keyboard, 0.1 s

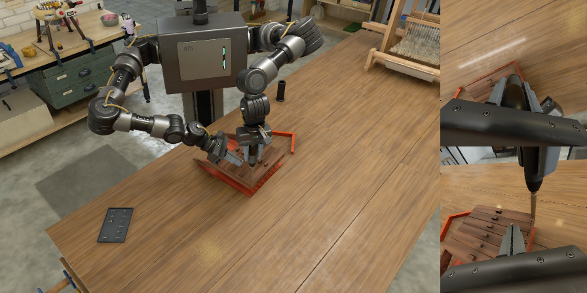R 47 886 911, 81 57 -14, -19 2 -98, 2. L 92 797 848, 0 100 0, -98 0 -18, 35. Base. Camera 1008, -2 66 75, 100 3 0

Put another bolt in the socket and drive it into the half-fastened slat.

R> d1 f6 s1 x2 L> x10
